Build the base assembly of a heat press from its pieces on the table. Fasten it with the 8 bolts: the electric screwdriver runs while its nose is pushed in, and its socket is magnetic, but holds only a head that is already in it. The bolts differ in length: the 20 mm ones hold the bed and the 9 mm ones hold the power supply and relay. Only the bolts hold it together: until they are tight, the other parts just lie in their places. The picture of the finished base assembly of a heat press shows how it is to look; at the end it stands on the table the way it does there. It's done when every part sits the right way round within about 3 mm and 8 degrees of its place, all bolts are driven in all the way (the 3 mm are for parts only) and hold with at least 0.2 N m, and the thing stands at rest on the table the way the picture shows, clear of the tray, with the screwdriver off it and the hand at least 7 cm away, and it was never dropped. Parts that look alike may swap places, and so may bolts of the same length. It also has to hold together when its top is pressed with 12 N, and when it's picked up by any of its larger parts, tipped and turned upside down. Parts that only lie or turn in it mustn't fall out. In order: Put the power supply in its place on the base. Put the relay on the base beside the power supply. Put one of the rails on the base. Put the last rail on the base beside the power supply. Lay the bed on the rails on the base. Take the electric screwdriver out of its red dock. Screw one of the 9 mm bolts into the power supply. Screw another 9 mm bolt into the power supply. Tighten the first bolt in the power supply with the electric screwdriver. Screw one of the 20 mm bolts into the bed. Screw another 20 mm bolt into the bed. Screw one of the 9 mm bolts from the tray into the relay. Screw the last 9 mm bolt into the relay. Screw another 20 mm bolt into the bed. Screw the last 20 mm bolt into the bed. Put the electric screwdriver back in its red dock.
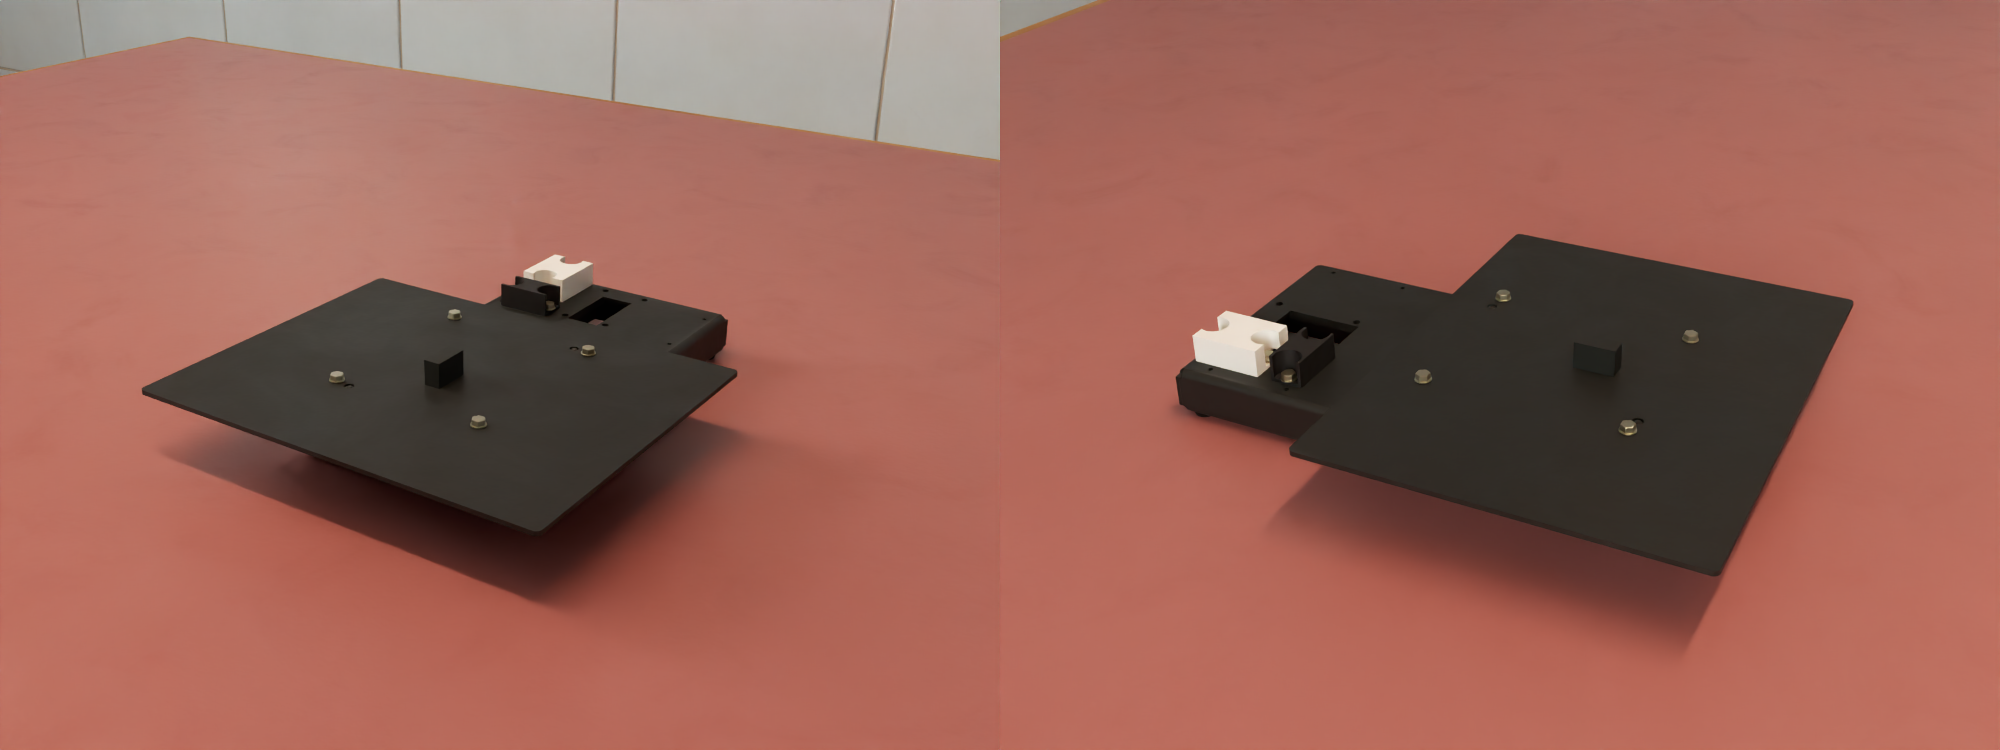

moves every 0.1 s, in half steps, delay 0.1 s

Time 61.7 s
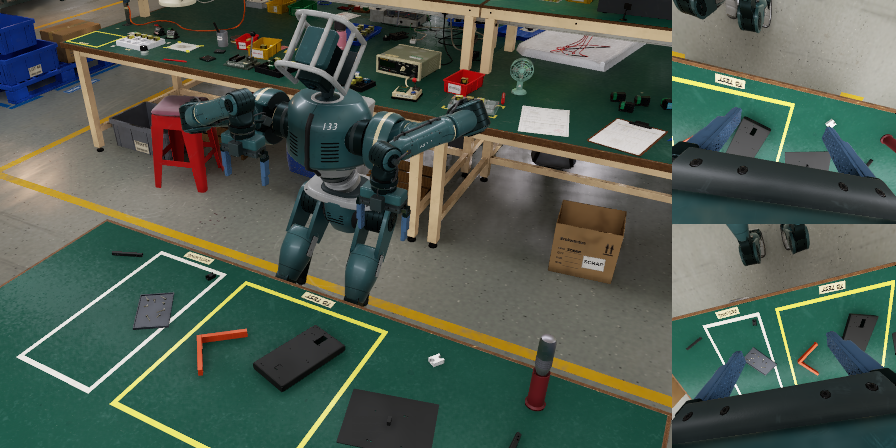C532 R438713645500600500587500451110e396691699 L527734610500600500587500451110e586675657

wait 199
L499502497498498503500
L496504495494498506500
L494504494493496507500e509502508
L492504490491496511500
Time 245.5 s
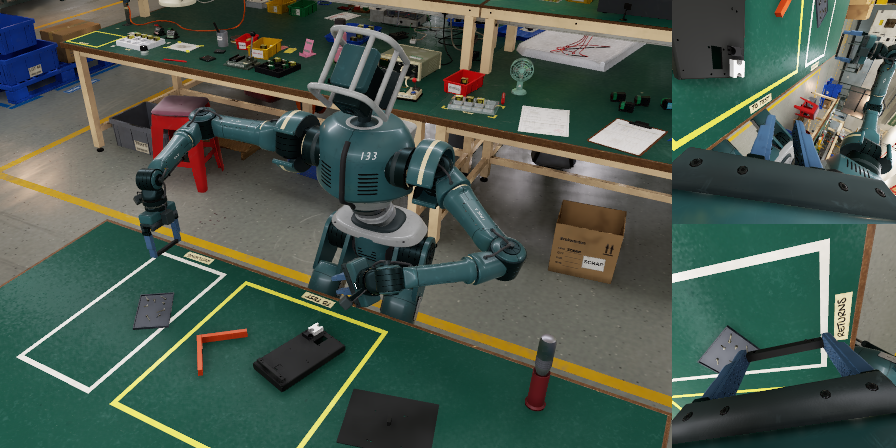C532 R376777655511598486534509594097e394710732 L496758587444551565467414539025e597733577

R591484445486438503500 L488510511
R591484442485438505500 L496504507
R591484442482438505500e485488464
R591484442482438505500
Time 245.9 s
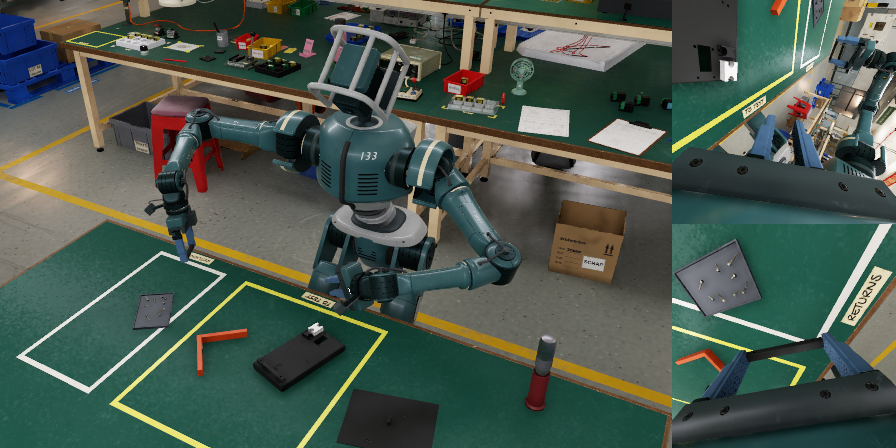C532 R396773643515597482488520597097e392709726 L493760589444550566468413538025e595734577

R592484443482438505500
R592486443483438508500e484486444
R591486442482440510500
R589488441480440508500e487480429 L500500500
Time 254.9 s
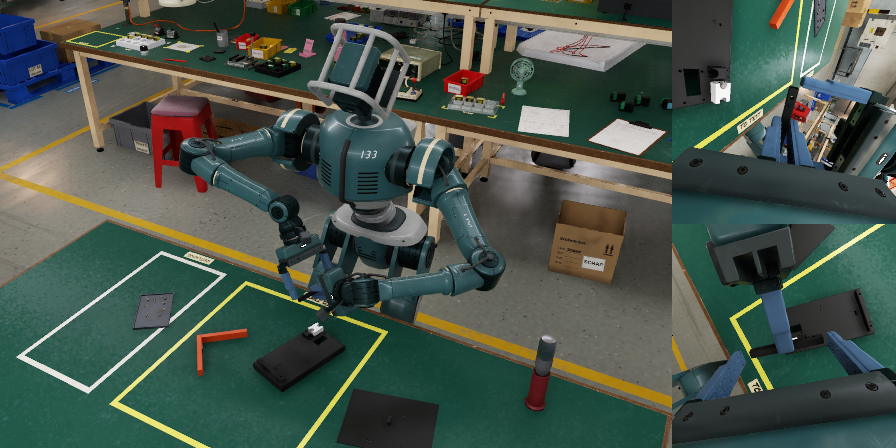C532 R482762590533587462425500434110e403698653 L483765588444552564462415535010e585735573

R464464536505500503460 L487516480500476460500
R452468548508502505460 L486518474500470452500
R443478558512502510460 L485522471498466448500
R436488565516502513468e474478562 L485522471497462450500
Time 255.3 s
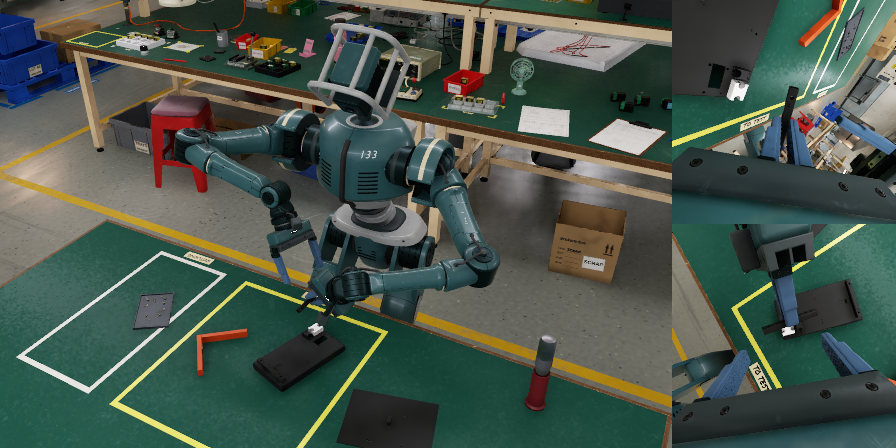C532 R474754598530589466424501435087e398693663 L480768584452568555431432524010e578729570

R431496569518504512500 L485522471495460453500
R427500572518504512500 L486522470494460455500
R424504572517504514500 L486524470492458457500
R424508572517502514500 L486524470491454458500
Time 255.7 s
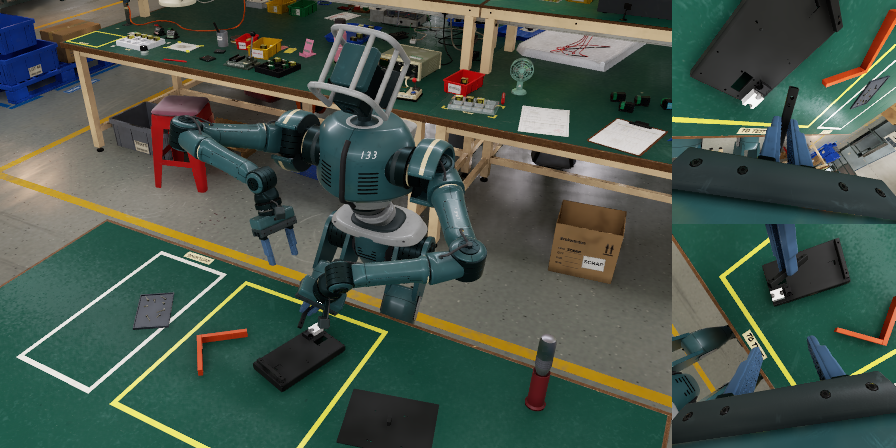C532 R459753613521595476422501437060e392692678 L477773577464584541408460503010e569723567

R427512572519502515500e484500568 L488526471490452460500
R427514572519504515500 L488526471486452462500
R425516571517504514500 L486526470484452466500
R428520570517504514500 L486526470483450467500
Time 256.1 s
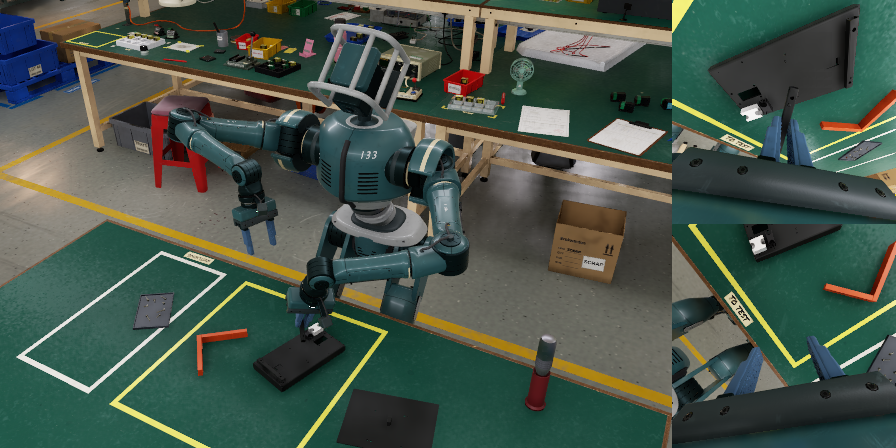C532 R444756627511599488421501439060e389693693 L475779571479595523405486472010e559718567

R432522563516504513500 L488528471483450472500
R441522557514502512500 L490530472480452475500
R455518543512502508500e501508539 L492530476483460479500
R471514529508502505500 L493528481487468484500
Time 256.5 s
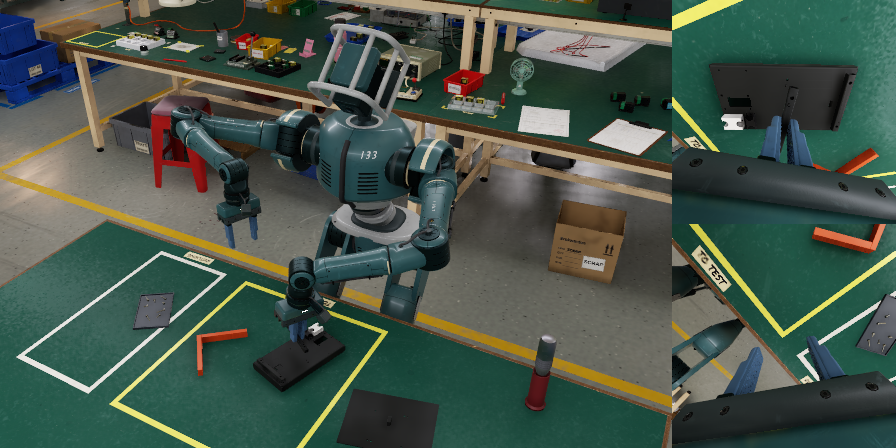C532 R430760640502600497420501441060e388697705 L472785565494600506419499441010e548716568

R484506513 L495526490491480492500
L499522494493490496500
R499500502502500501500 L498512499
L498504499
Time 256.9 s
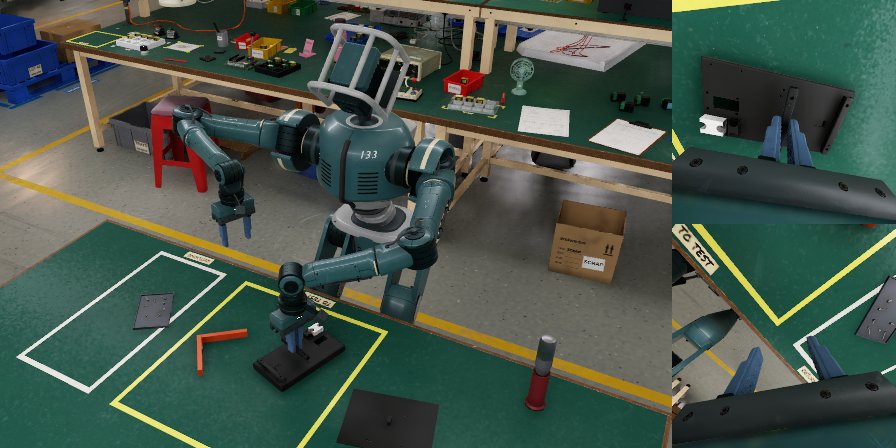C532 R427761643501600500419501441060e388698707 L471790563500600499427500431010e544717569

hold
L500500500
hold
hold
hold
L500500500
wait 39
L502502501
L504506505
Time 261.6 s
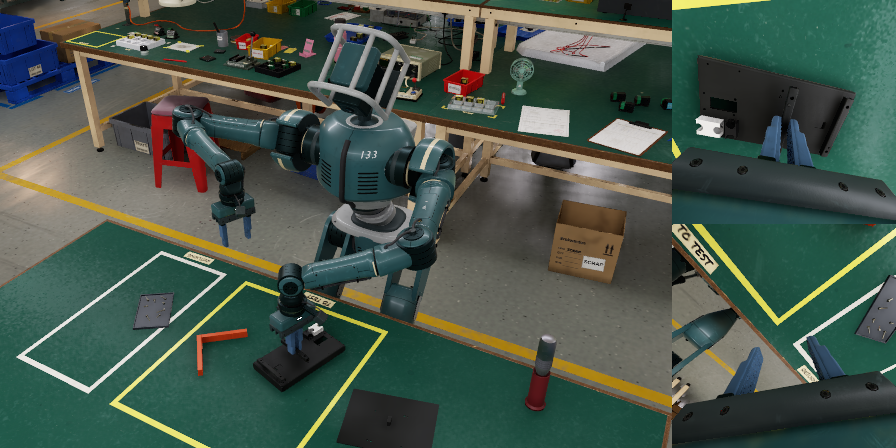C532 R427761643500600500419501441060e388697706 L471790563500600499427500432010e544718569

L506508506
L506508506
L507508504
L507510504502498501500
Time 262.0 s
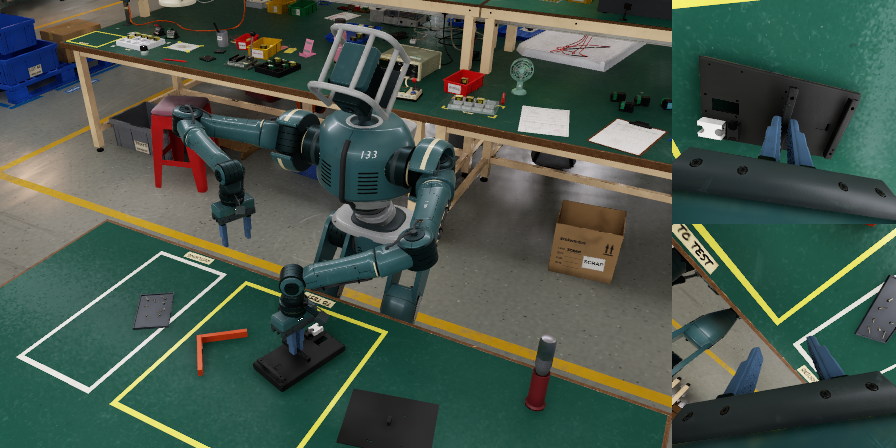C532 R427761643500600500419501441060e388697706 L472792564500600499427499432010e545718569

L505510503
L501508503
L500506500
L500504500
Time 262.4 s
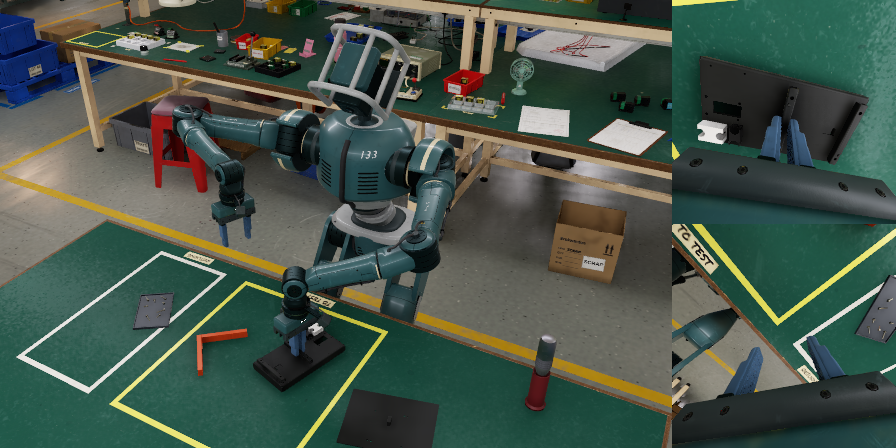C532 R427761643500600500419501441060e388697706 L473794564499600500428500431010e546719569

L500502500
L500502500
L500502500
L500504500
L500504500
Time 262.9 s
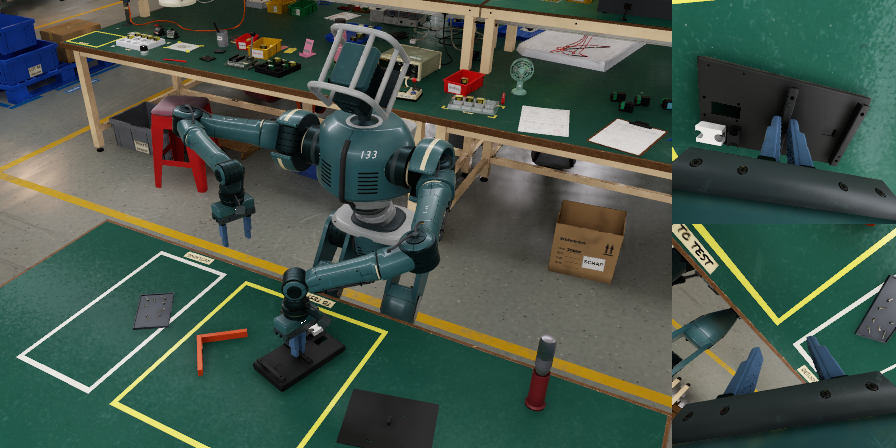C532 R427761643500600500419501441060e388697706 L473794564499600500428499431010e546720569

L500504500
L500504500
L500506500
hold
L500508500
L500510500
L500500500
hold
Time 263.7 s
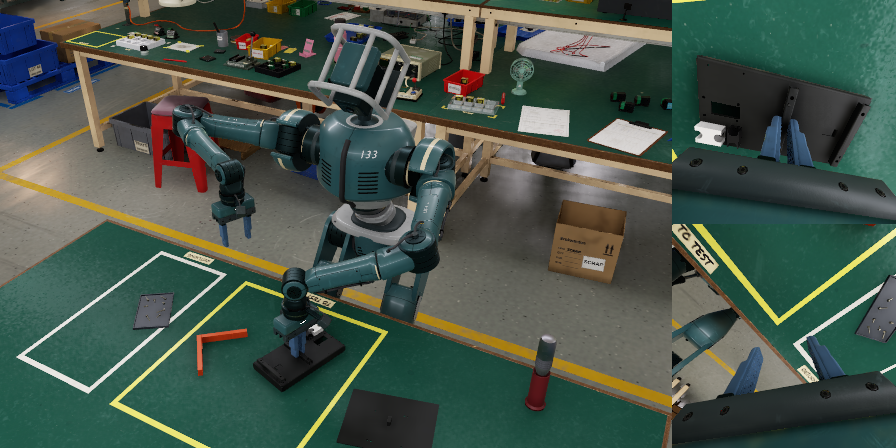C532 R427761643500600500419501441060e388697706 L473795564499600500428499431010e545720569

hold
hold
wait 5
L500500500500500500514
hold
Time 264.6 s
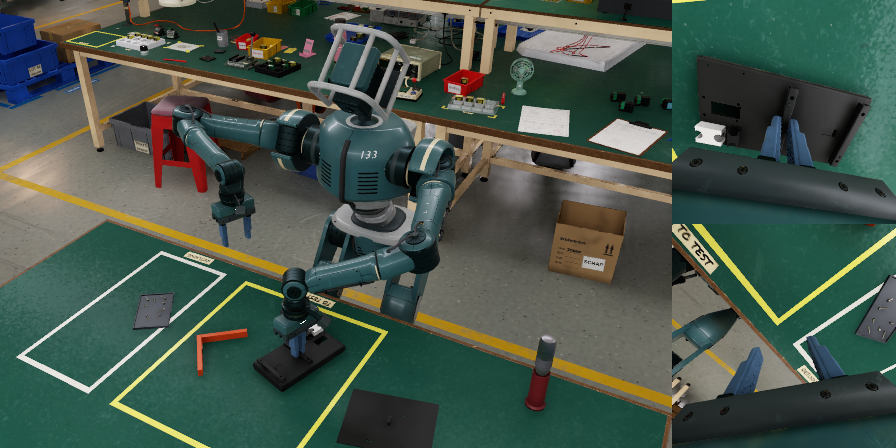C532 R427761643500600500419501441060e388697706 L473795564499600500428500431010e546720569

hold
hold
hold
hold
L500496500
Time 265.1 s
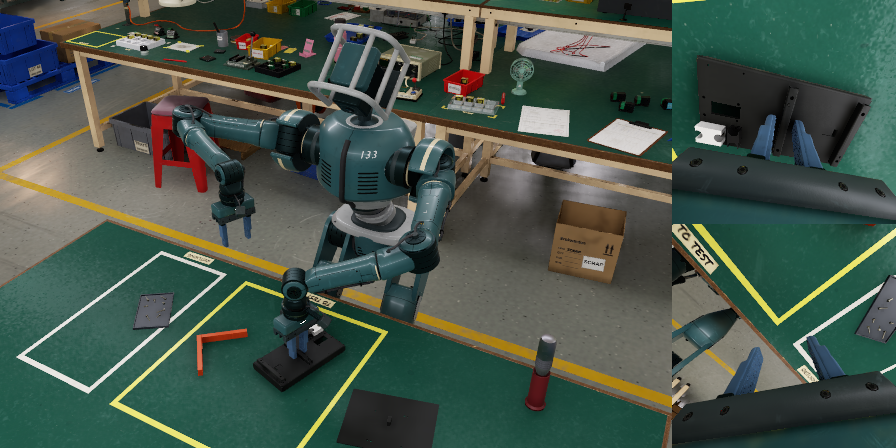C532 R427761643500600500419501441060e388697706 L473795564499600500428500431024e546720569

L500490500
L500480500
L500474500
L501470498
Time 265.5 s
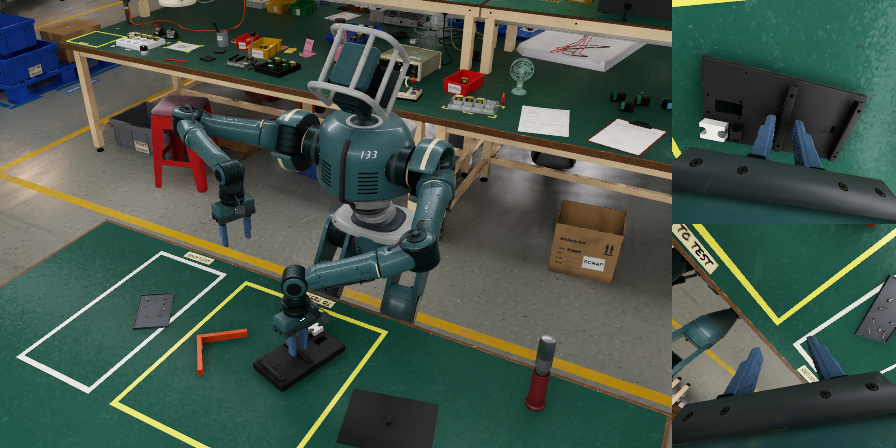C532 R427761643500600500419501441060e388697706 L473791564499600500428499431024e546718569

L501474498
L500478500
L500486500
L500494500
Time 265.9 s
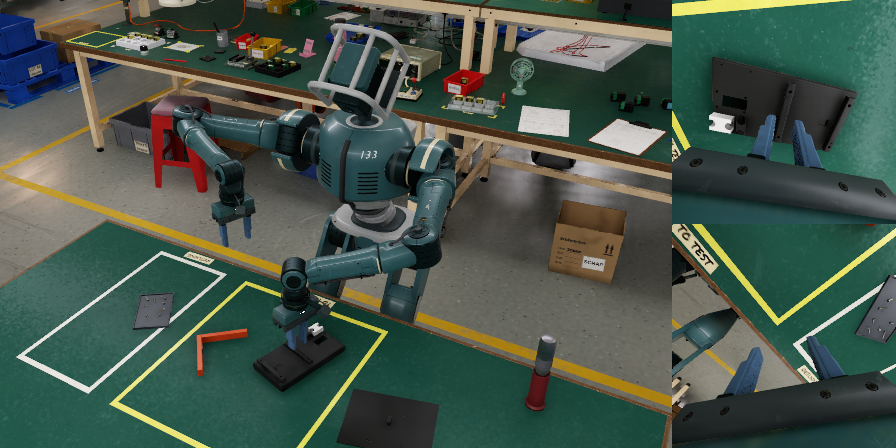C532 R427761643500600500419501441060e388697706 L473786564499600500428500431024e547716568

hold
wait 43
L501500498
L510496492500498500500
L518492483500494500510
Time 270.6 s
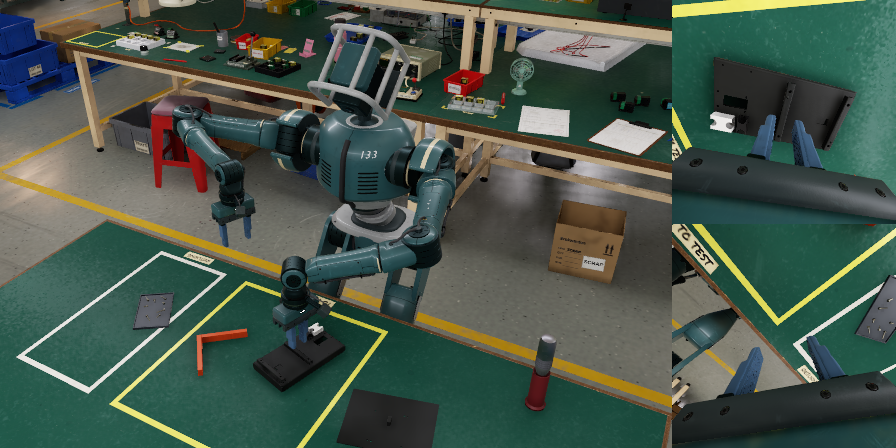C532 R427761643500600500419501441060e388697706 L474786564499600500428500431024e547715568

L531486470500490500500
L543482459500488500500
L556480448500484500500
L562482442501482498500
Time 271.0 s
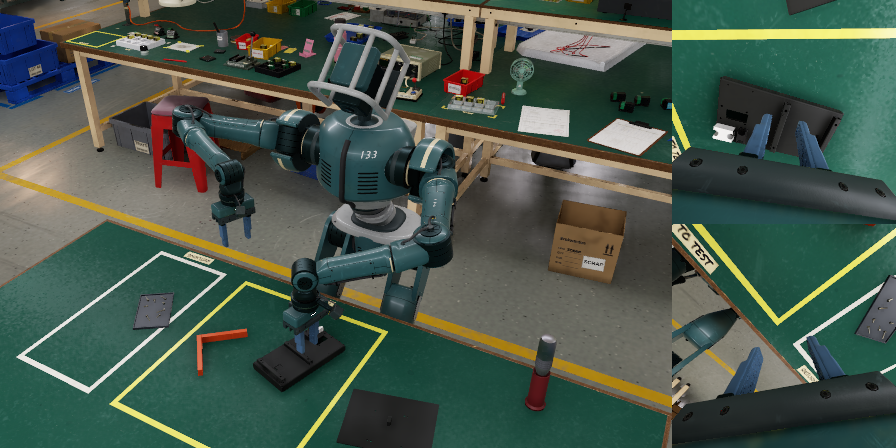C532 R427761643500600500419501441060e388697706 L482782556499600500434499425034e556713566

L564484439501480498500
L564486439500480500500
L564488439500480500500
L564490439500482500500
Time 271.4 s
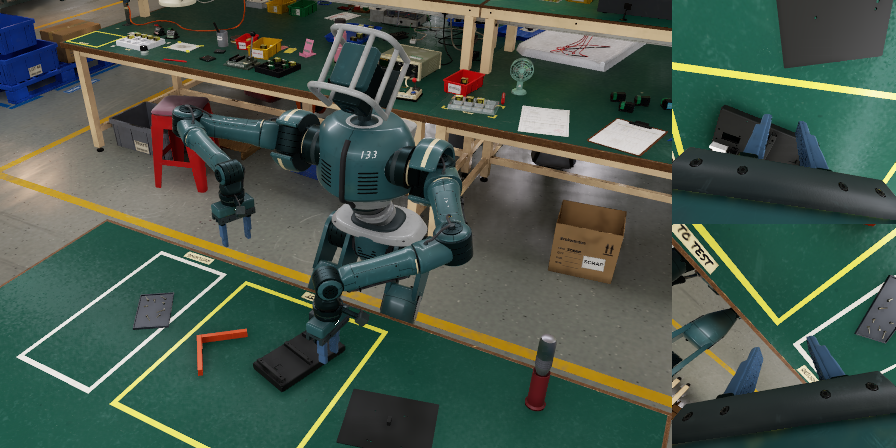C532 R427761643500600500419501441060e388697706 L496779543500600500446500416034e567712566

L564492439500482500500
L566496440500480500500
L566500440500480500500
L566504440499480497500
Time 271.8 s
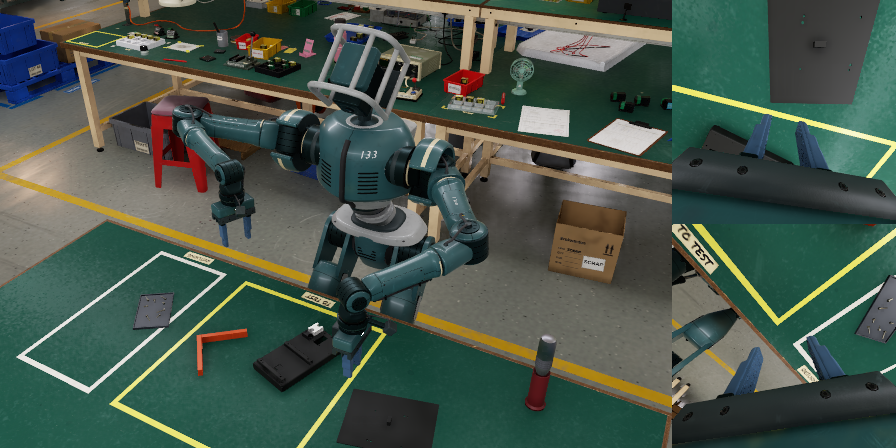C532 R427761643500600500419501441060e388697706 L510778530499600500459500409034e575712567

L563506441499482497500
L562508442500482500500
L556510448500484500500
L547510457500486500500
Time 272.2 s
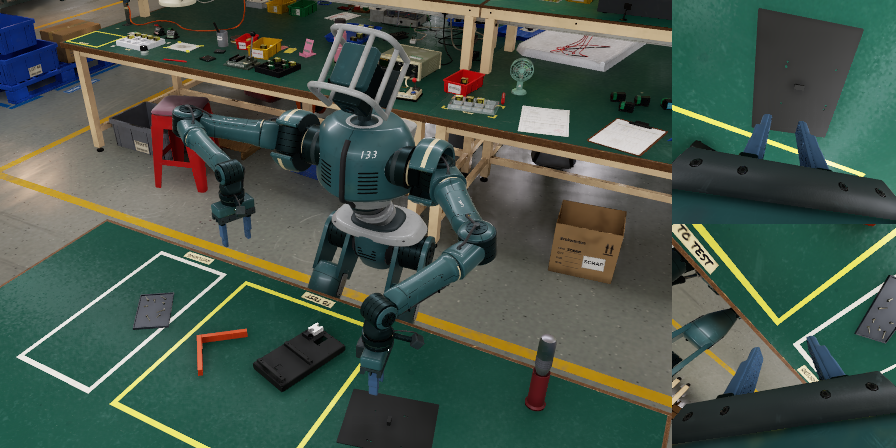C532 R427761643500600500419501441060e388697706 L523780518500600501471501404034e579713567

L531508470498490499500
L519504482498494499500
L508502491
hold
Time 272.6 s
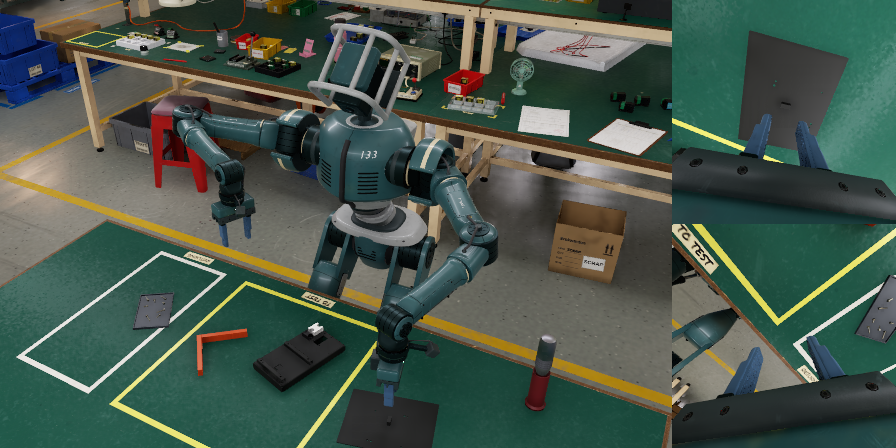C532 R427761643500600500419501441060e388697706 L528781514500600500476500403034e579714567

hold
hold
hold
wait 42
L500508500e498496499
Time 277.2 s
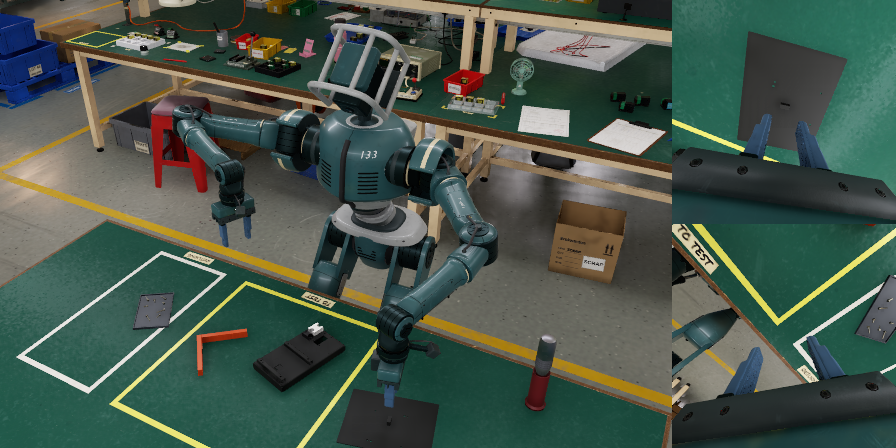C532 R427761643500600500419501441060e388697706 L528781514500600500476500403034e579714567

L501518498
L499532497
L498544499
L498554499
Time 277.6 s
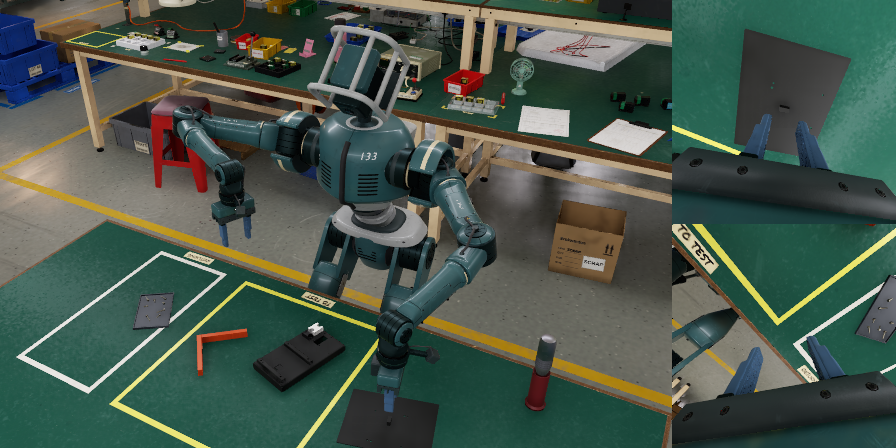C532 R427761643500600500419501441060e388698706 L528787514500600500476500403034e577716567

L498556499500502500500
L498550499
L500540500
L500526500
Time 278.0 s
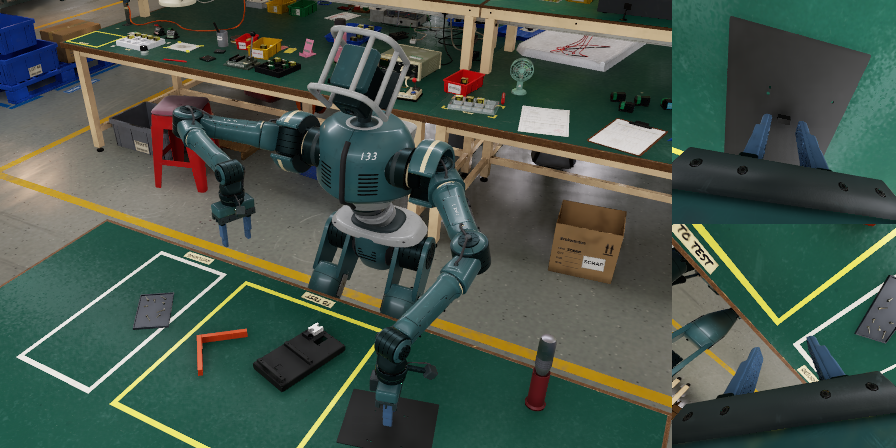C532 R427761643500600500419501441060e388698706 L527798513500600500475501403034e575721567

L500516500
L500506500499500502500
L500504500
hold
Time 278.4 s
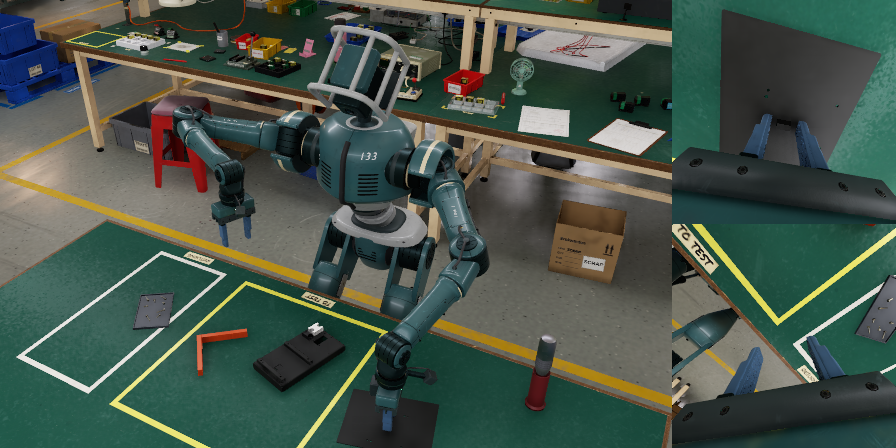C532 R427761643500600500419501441060e388698706 L527800513500600500475500403034e575722567

hold
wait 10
L500500500500500500466
hold
hold
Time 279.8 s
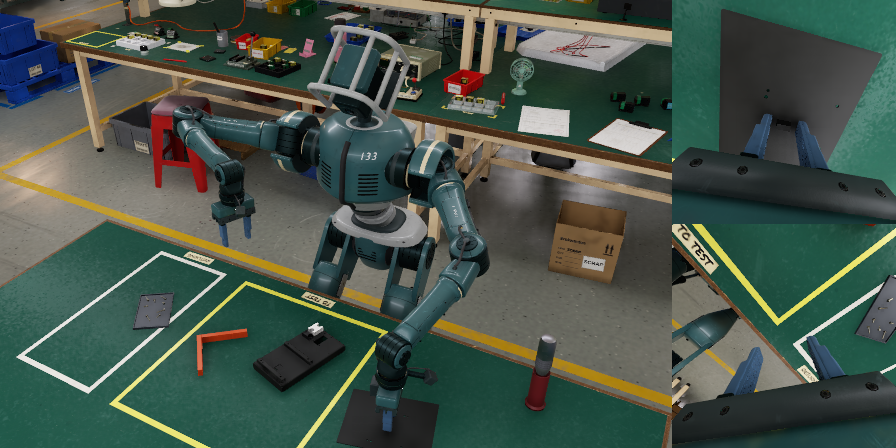C532 R427761643500600500419501441060e388698706 L527800513500600500475500403025e574722567

hold
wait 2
L501498498
L501494498
L501488498
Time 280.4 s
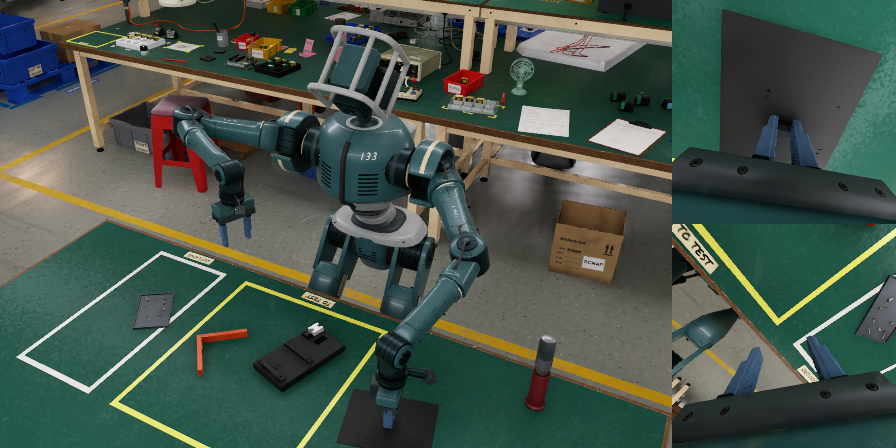C532 R427761643500600500419501441060e388698706 L527800514500600500475500403018e575722567

L500478500
L497466501
L498456499
L498456499
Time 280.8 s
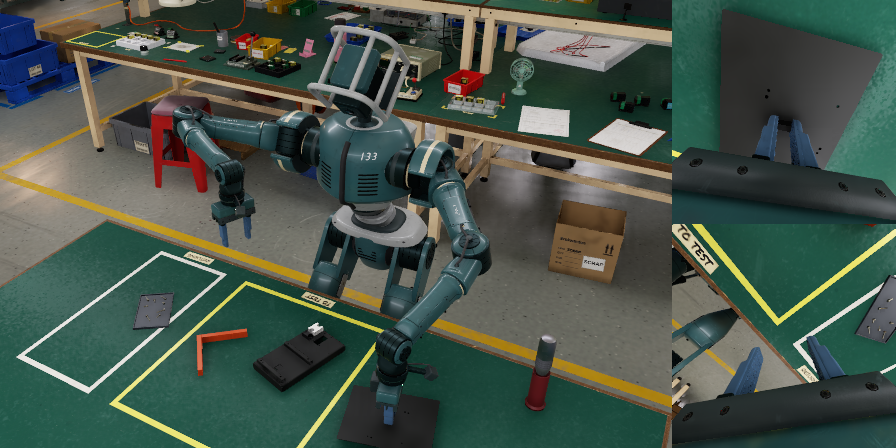C532 R427761643500600501419501441060e388698706 L527795513500600500475500403018e576719567

L500464500
L497472501
L500482500
L500488500
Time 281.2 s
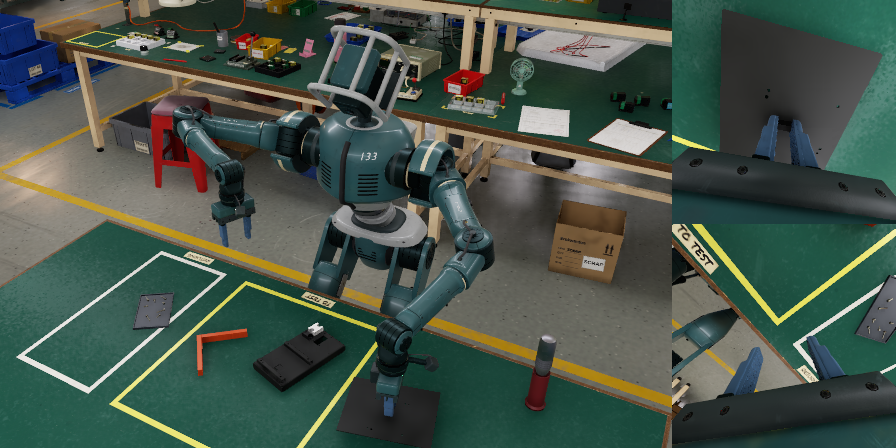C532 R427761643500600500419501441060e388698706 L527789513500600500475500403018e577717567

hold
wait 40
L499494502
L495492504500506500500
L490490505500516500500
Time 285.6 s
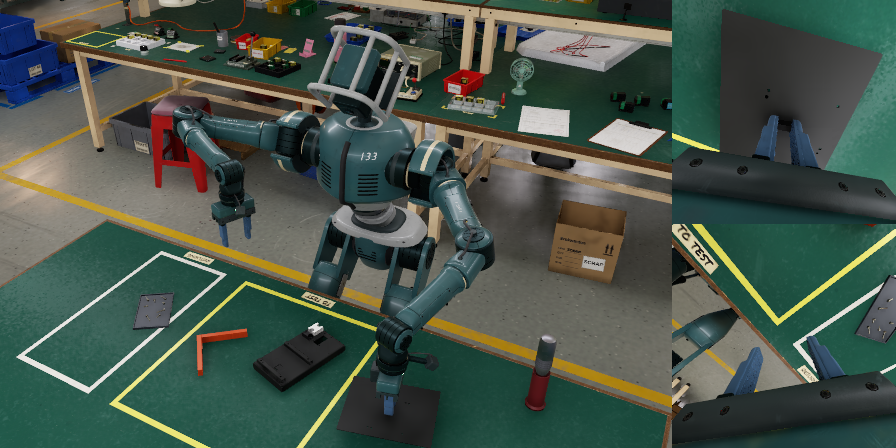C532 R427761643500600501419501441060e388698706 L527789514500600500474500403018e577717567

L478488507500530500500
L471486512500542500500
L462482518500552500500
L458482520499558502500
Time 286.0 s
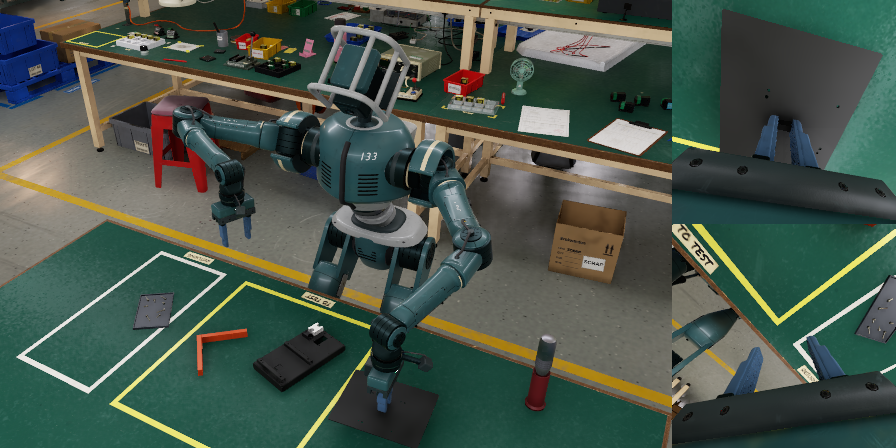C532 R427761643500600501419501441060e388698706 L522787515500600501451500413018e574716567

L454482520499560502500
L455484518500562500500
L454484520500562500500
L454484520499564502500
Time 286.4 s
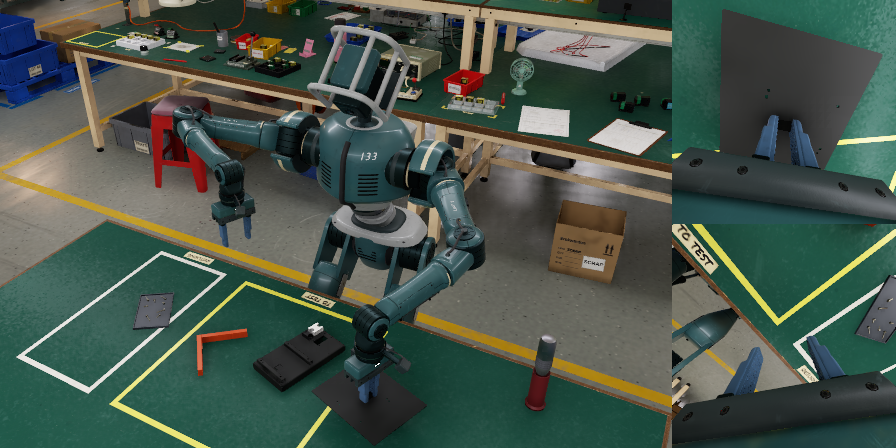C532 R427761643500600501419501441060e388698706 L513784519500600501418500443018e569715566

L454486520499564502500
L455488518500564500500
L455488518498564499500
L455488518499564502500
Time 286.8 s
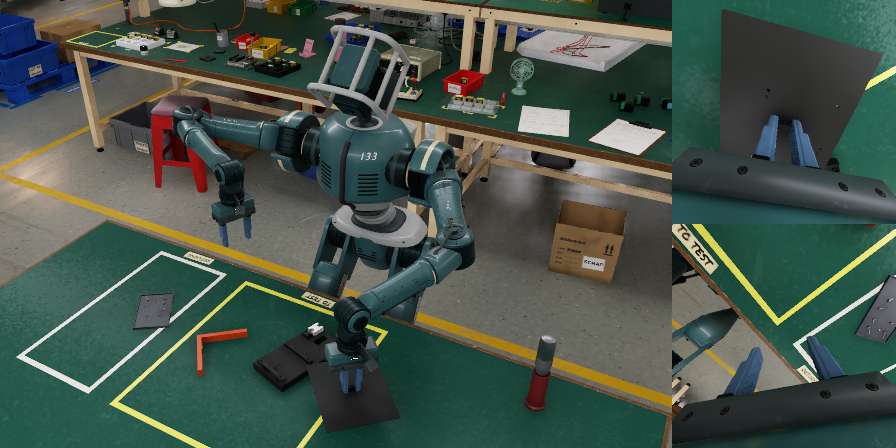C532 R427761643500600501419501441060e388698706 L503783523500600500401500487018e563715566

L455490521499562502500
L455490521500562500500
L455490521500564500500
L454490520500564500500
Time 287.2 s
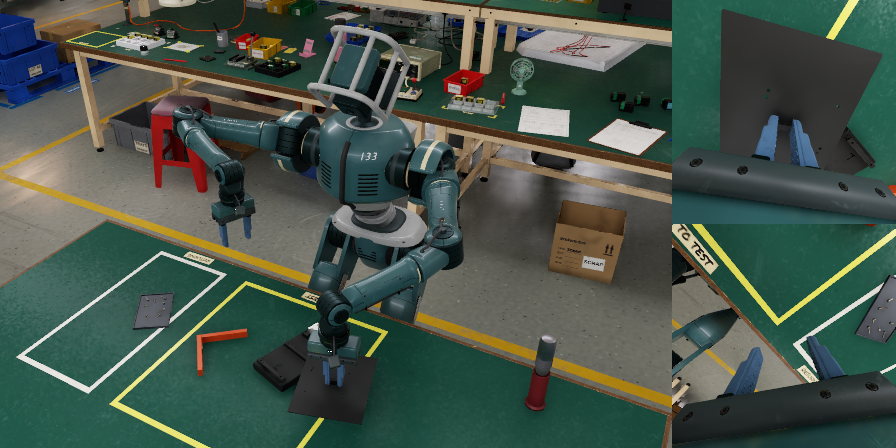C532 R427761643500600501419501441060e388698706 L494781527500600500406500533018e556715566

L454492520499564502500
L454494520499564502500
L455494521500564500500
L455494521500564500500
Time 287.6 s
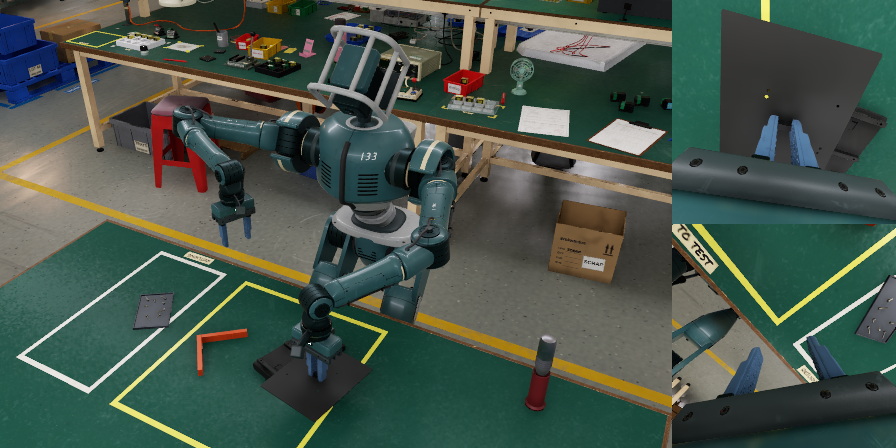C532 R427761643500600501419501441060e388698706 L484780531499600500432499573018e548715568

L455494518500564500500
L455494518499562502500
L455496518499562502500
L456496519498564499500
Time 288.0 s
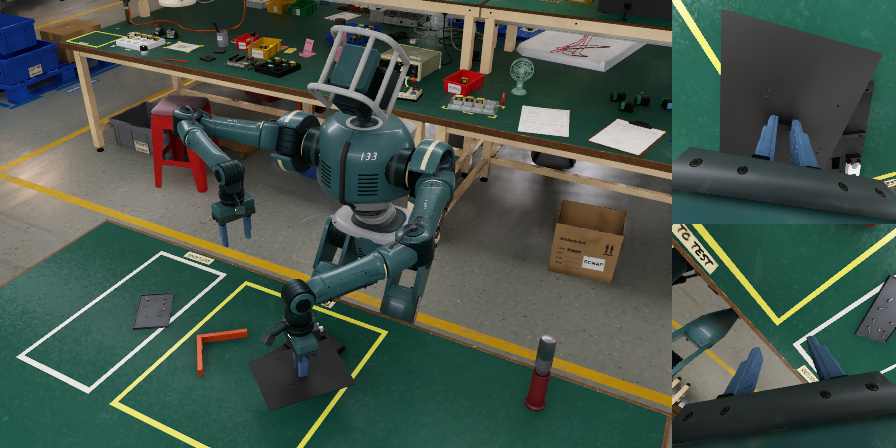C532 R427761643500600501419501441060e388698706 L474780535499600500472500596018e540716570

L455498521498564499500
L454498520500564500500
L454498520500564500500
L454500520500564500500
